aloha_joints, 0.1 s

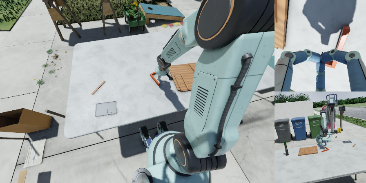R joints 7 19 120 -29 16 -62, 446 -100 56, 25 -19 -95, 16 98 -16, 0, tips 0 -7 132, 7 4 133, -7 5 132. Torso joints 180. Base. Head -14 62. Camera 41 195 650, 46 -11 -88, -24 -97 0
[0.128, 0.330, 2.094, -0.512, 0.288, -1.074, 0.00, 0.000, -0.007, 0.132, 0.007, 0.004, 0.133, -0.007, 0.005, 0.132, 0.180, 0.000, 0.000, 0.000, -0.245, 1.081]

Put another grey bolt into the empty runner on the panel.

[0.190, 0.351, 2.052, -0.473, 0.294, -1.129, 0.00, 0.000, -0.006, 0.132, 0.001, 0.001, 0.127, -0.004, 0.004, 0.130, 0.180, 0.000, 0.000, 0.000, -0.247, 1.079]
